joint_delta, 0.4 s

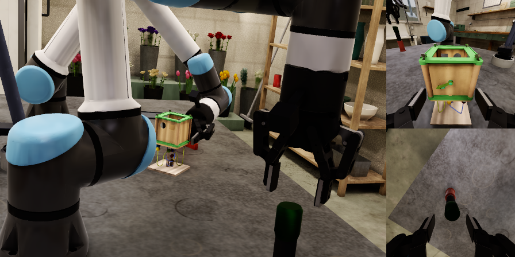R joints -60 -12 118 106 90 -100, 370 -684 231, 0 0 -100, -64 77 0, 59. L joints 13 33 103 74 33 24, 406 -1 84, -66 -70 -26, -73 68 1, 85. Camera 67 -1169 439, 30 92 -26, 95 -28 10

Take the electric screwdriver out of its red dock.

L511498510517490510500
